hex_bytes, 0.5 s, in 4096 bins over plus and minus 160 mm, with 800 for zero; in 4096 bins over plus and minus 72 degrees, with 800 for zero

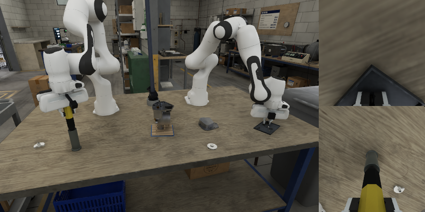R -426 360 756, 0 100 0, -69 0 -72, 30. L 668 548 992, 0 100 0, 98 0 -20, 6. Camera 1325, 0 40 92, 100 1 0

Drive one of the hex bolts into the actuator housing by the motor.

8017FE7B3800800800FFF7FE7F47AD8087FE800FFB
